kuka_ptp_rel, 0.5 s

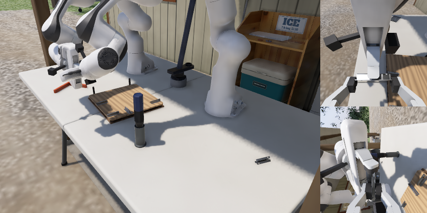R joints 11 28 10 115 98 68 -53, 600 18 227, 0 99 -14, 0 -14 -99, 6. L joints 30 20 -13 118 86 62 -132, 600 40 229, -1 -89 -45, -100 0 1, 57. Camera 945 966 587, -56 -67 -48, -77 64 0

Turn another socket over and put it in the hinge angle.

R: GRIP(0.0)
L: PTP_REL {A1 0.02, A2 -0.01, A3 0.01, A4 0.02, A5 0.03, A6 -0.06, A7 -0.08}
L: GRIP(71.1)
